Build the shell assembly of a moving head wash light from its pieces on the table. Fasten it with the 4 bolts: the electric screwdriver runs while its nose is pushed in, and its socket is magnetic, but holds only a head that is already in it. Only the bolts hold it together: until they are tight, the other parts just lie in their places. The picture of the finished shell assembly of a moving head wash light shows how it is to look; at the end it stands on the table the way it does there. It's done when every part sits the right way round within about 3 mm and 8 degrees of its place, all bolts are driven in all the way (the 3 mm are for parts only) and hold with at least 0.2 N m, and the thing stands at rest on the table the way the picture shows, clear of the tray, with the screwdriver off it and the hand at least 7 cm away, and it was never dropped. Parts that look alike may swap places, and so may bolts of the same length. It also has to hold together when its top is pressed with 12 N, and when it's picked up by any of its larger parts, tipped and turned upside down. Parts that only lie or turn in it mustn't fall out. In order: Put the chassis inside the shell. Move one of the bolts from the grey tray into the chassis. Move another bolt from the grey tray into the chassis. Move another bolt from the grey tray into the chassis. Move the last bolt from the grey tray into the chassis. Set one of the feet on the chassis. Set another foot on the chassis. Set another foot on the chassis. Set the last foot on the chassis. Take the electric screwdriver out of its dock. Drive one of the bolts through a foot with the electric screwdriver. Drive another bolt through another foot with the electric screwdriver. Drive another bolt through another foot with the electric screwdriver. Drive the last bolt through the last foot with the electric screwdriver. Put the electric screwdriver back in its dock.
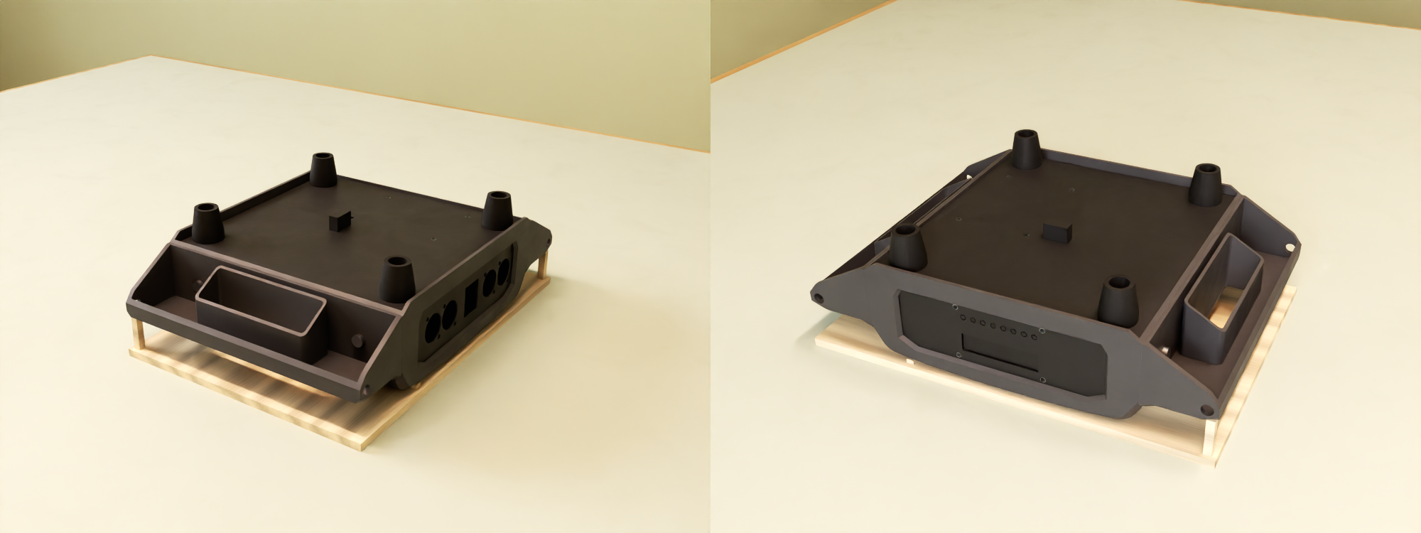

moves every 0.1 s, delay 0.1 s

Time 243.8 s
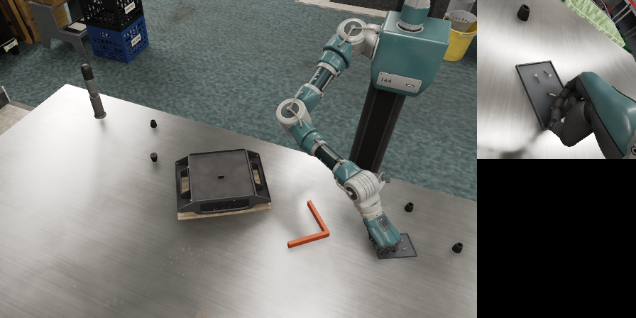C545 R603753411501600500568500426000t518538606i519552607m506545564r490542558l479541552e543702498

R501489501
R502482501i501497498e496490497
R500473502499501500500
R496465503500502501500
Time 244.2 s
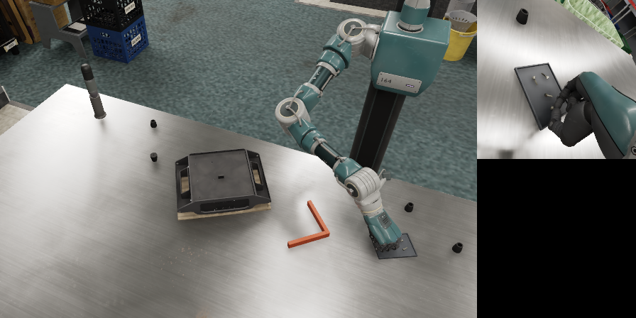C545 R603749412500600500568500426000t518539606i519551608m506545564r490542557l479541552e542700498

R491458505500506500500
R487455508500511500500
R482460512500515500500
R479470516500518500500
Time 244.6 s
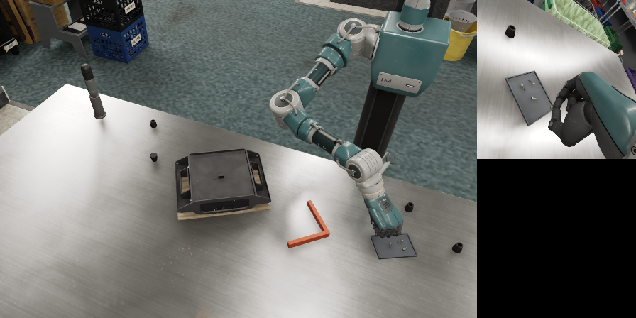C545 R599733413500600500561500421000t518539605i520551607m506545564r490542557l479541552e537693499

R476481518500519500500
R475487518501519500500e481492519
R474492517501518500500t501503499
R475495517500518501500
